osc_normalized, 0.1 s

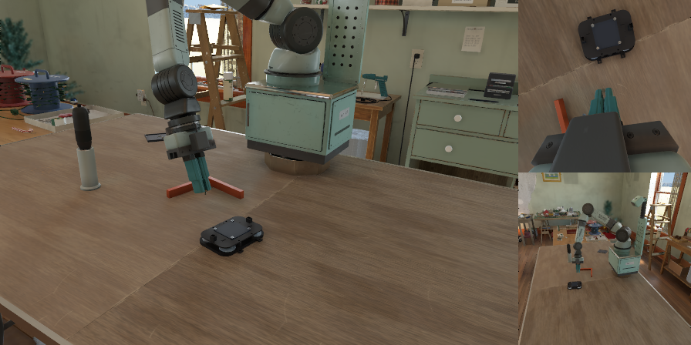R 412 -30 66, 9 36 -93, 97 -23 0, 6. Camera 1023 478 414, -80 -48 -37, -52 85 3

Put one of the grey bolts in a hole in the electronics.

[0.031, 0.096, -0.046, 0.055, -0.015, 0.029, 1.00]
